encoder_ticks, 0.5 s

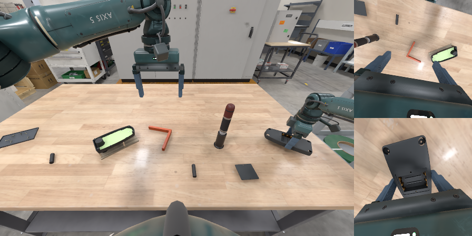R joints 94 54 -120 51 -71 71 -62, 526 -525 807, 0 0 -100, -82 57 0, 88. L joints 112 17 -89 78 -70 101 -117, 479 50 1076, 0 0 -100, 0 100 0, 110. Torso joints 330. Base. Head 0 39. Camera 115 0 1269, 78 0 -63, 0 -100 0
3113,2667,685,2629,1244,2855,1338,88,3325,2247,1032,2938,1246,3201,716,110,330,0,0,2048,2048,2491

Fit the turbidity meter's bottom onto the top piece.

3261,2695,674,2680,1217,2975,1532,70,3323,2248,1031,2941,1245,3198,717,110,332,0,0,2048,2048,2490
